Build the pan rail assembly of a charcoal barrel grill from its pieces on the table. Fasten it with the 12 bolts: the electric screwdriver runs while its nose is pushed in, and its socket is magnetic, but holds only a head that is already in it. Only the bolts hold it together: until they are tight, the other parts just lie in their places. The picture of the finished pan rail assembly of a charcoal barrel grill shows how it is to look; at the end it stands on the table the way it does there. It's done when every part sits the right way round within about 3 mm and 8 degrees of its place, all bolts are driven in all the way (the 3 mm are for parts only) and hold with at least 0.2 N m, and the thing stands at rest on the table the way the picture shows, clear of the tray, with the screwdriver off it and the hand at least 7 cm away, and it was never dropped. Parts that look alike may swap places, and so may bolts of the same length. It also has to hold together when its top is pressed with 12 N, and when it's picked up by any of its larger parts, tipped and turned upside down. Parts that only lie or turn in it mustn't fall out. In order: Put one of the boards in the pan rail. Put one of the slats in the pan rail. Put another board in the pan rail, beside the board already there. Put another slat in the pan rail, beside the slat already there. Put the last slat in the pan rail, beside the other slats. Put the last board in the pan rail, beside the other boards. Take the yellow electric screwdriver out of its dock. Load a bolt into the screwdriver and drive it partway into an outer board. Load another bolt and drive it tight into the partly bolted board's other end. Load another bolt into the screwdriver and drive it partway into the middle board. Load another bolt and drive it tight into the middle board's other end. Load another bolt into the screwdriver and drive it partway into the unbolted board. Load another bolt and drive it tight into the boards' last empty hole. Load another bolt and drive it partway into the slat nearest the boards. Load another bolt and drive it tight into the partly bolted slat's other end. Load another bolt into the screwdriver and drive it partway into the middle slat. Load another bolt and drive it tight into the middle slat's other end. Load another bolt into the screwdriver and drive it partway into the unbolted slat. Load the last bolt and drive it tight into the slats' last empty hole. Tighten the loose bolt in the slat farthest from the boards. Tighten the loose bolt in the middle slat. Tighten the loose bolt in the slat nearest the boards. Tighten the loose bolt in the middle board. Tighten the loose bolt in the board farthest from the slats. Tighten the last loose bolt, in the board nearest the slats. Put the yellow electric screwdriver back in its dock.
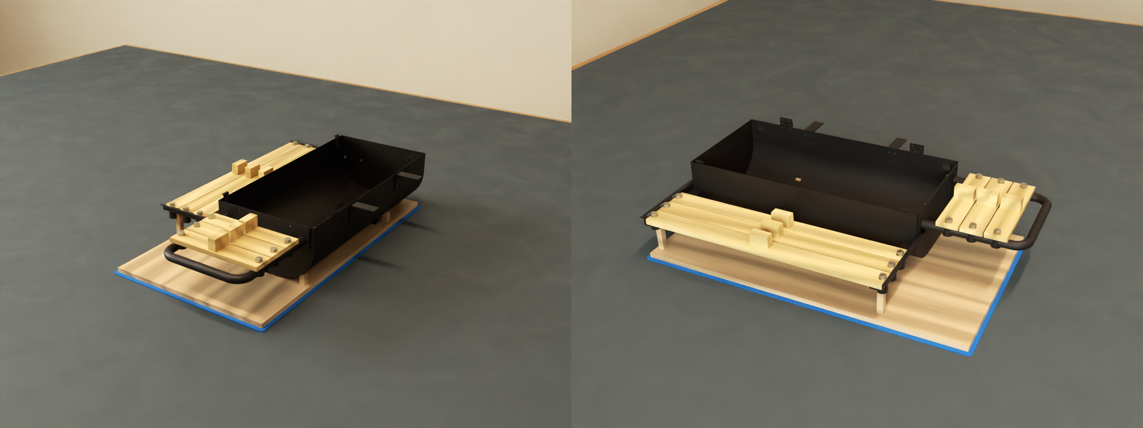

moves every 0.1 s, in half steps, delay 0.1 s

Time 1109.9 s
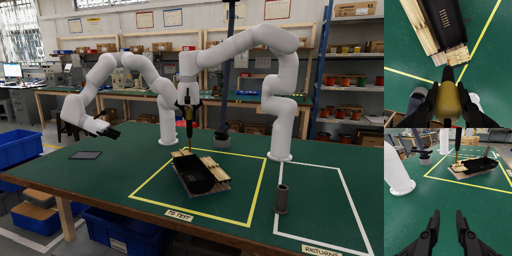C517 R397596540591542493493500400030e417505571 L494567520501600499400501503035e598489533

L502508499
L500508500
hold
hold
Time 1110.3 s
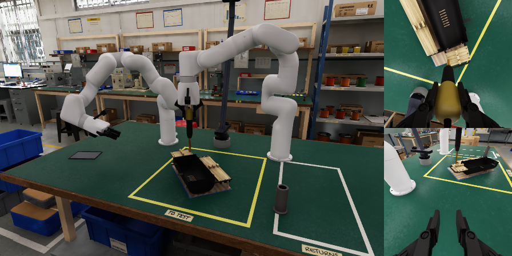C517 R397596540591542493493500400030e417505571 L494567520501600499400501503035e598489533

hold
L502508499
hold
hold
L502508499
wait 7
L502506499
L502500499
L501490497
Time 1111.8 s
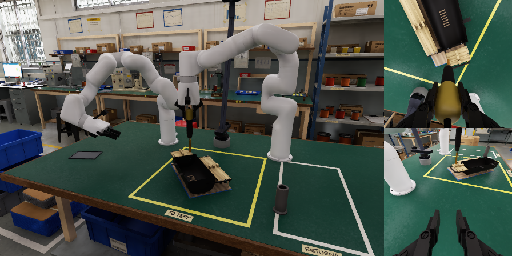C517 R397596540591542493493500400030e417505571 L494567520500600499400500503035e598488534

L502476495
L505470490
L508474480
L506490476
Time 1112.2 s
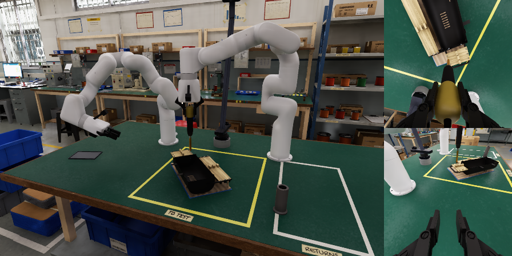C517 R397596540591542493493500400030e417505571 L495563518500600499400501503035e600488534

L505498477
L502496487
hold
L501496496500500500500
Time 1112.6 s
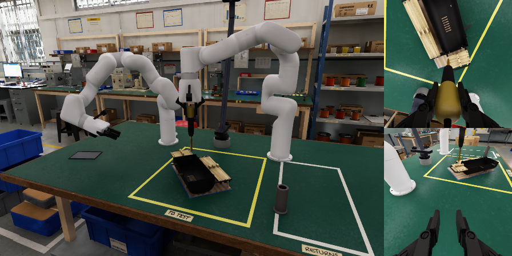C517 R397596540591542493493500400030e417505571 L496563515501600499400501503035e600488534

hold
hold
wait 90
L498502501
L499508503
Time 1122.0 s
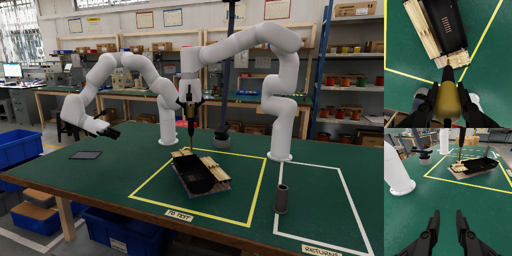C517 R397596540591542493493500400030e417505571 L496563515501600499400501503035e600488534

L499510503
L499506503
L500502500
L500502500
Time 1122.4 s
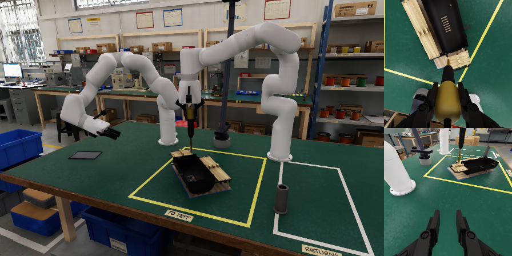C517 R397596540591542493493500400030e417505571 L495565515501600499400501503035e599488534

L500502500
L500502500
hold
hold
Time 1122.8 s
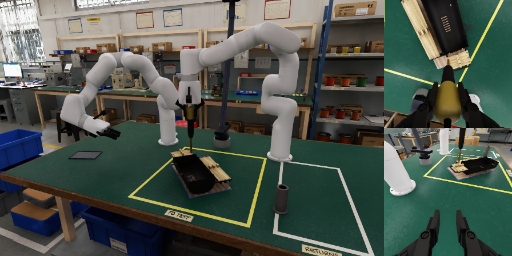C517 R397596540591542493493500400030e417505571 L495565515501600499400501503035e599488534

hold
hold
hold
hold
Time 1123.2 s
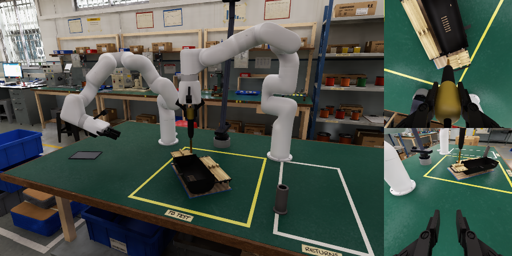C517 R397596540591542493493500400030e417505571 L495565515500600499400500503035e599488534

hold
hold
hold
hold
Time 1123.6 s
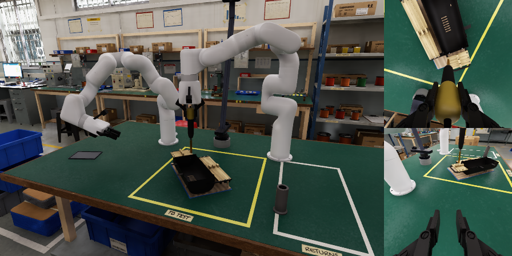C517 R397596540591542493493500400030e417505571 L495565515500600499400500503035e599488534

hold
hold
hold
hold
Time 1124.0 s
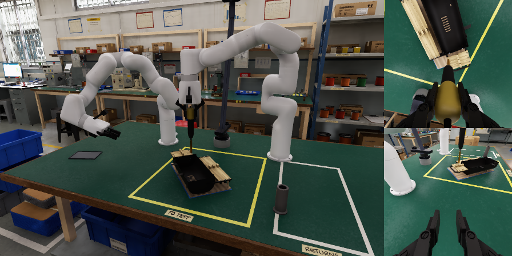C517 R397596540591542493493500400030e417505571 L495565515500600499400500503035e599488534

hold
hold
hold
hold
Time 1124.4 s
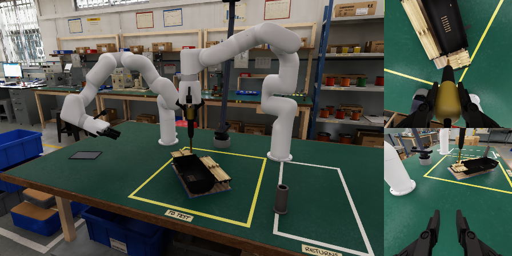C517 R397596540591542493493500400030e417505571 L495565515500600499400500503035e599488534

hold
hold
hold
hold
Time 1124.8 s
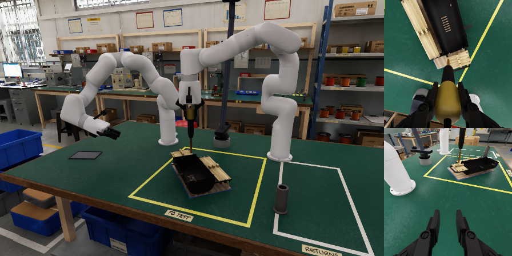C517 R397596540591542493493500400030e417505571 L495565515500600499400500503035e599488534

hold
hold
hold
L500498500
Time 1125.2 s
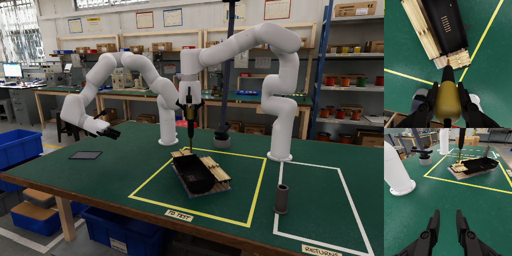C517 R397596540591542493493500400030e417505571 L495565515500600499400500503035e599488534

L500494500
hold
L499494498
L499498498
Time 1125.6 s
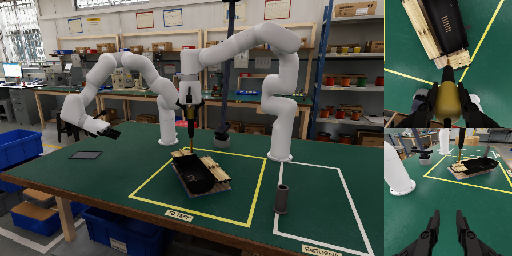C517 R397596540591542493493500400030e417505571 L496565515501600499400501503035e599488534

hold
L500500500
L500500500
L500502500
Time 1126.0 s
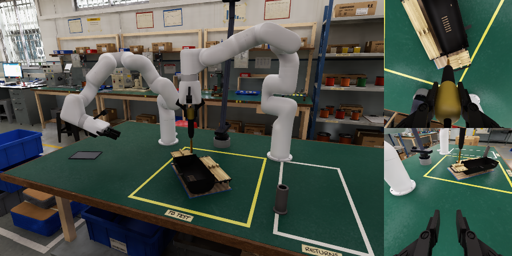C517 R397596540591542493493500400030e417505571 L496565515501600499400501503035e599488534

hold
hold
hold
hold
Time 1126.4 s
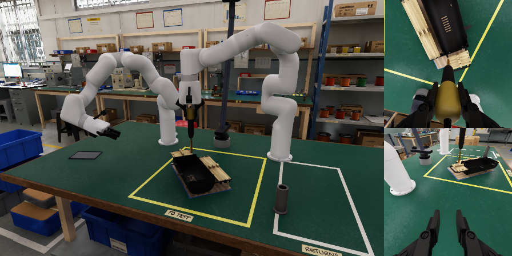C517 R397596540591542493493500400030e417505571 L496565515501600500400501503035e599488534

hold
hold
hold
hold
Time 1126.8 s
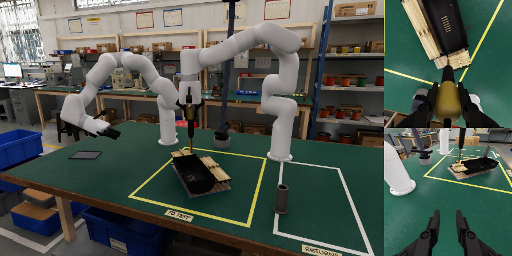C517 R397596540591542493493500400030e417505571 L496565515501600499400501503035e599488534

hold
hold
hold
hold
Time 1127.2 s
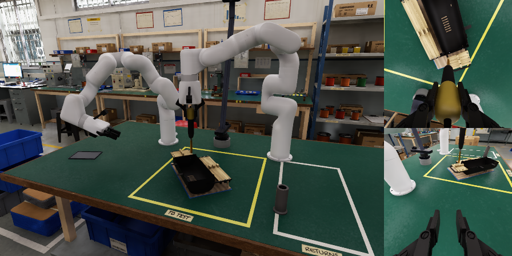C517 R397596540591542493493500400030e417505571 L496565515501600499400501503035e599488534

hold
hold
hold
hold
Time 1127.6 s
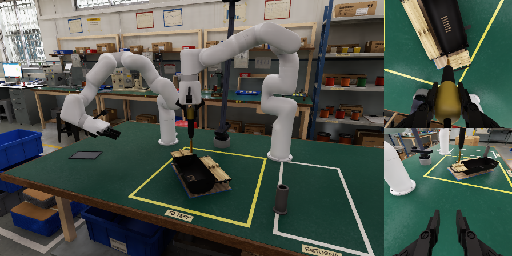C517 R397596540591542493493500400030e417505571 L496565515501600499400501503035e599488534

hold
hold
hold
hold
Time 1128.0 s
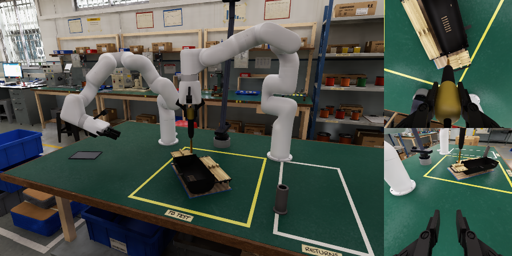C517 R397596540591542493493500400030e417505571 L496565515501600499400501503035e599488534

hold
hold
hold
hold
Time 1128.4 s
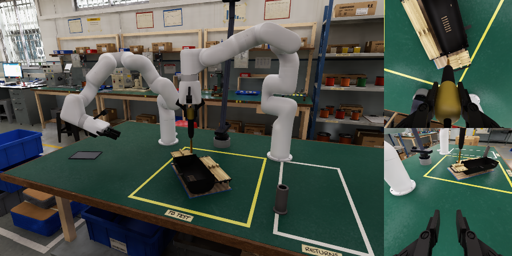C517 R397596540591542493493500400030e417505571 L496565515501600499400501503035e599488534

hold
hold
hold
hold
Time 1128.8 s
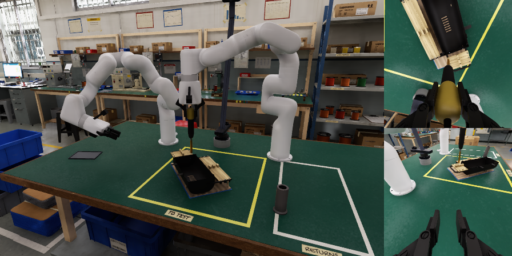C517 R397596540591542493493500400030e417505571 L496565515501600499400501503035e599488534

hold
hold
L502506499
L502508499
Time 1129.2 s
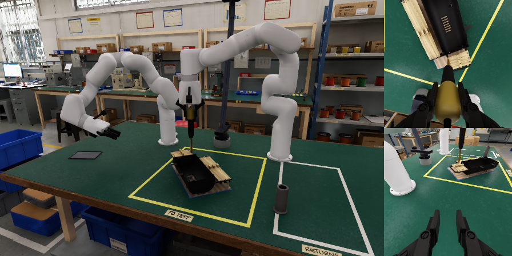C517 R397596540591542493493500400030e417505571 L496565515501600499400501503035e599488534

L502510499
L500510500
hold
L500508500
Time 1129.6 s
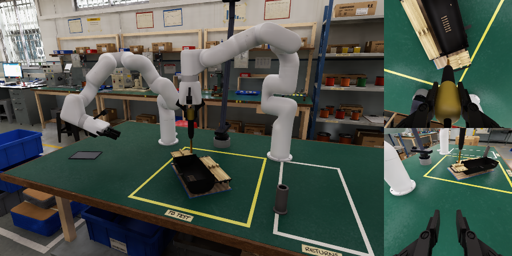C517 R397596540591542493493500400030e417505571 L496566515500600500400500503035e599488534

hold
hold
hold
L502508499
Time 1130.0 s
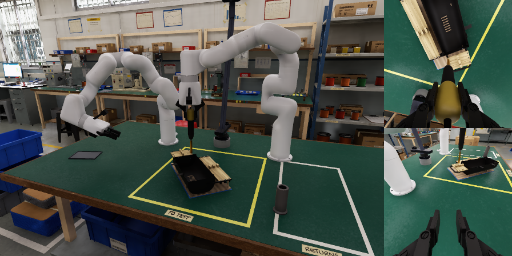C517 R397596540591542493493500400030e417505571 L496566515501600500400501503035e599488534

hold
hold
hold
L500506500
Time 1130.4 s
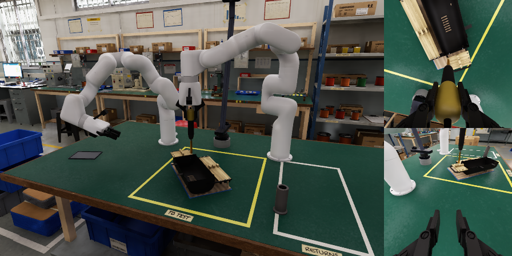C517 R397596540591542493493500400030e417505571 L496567515500600500400500503035e599488534

hold
hold
hold
hold
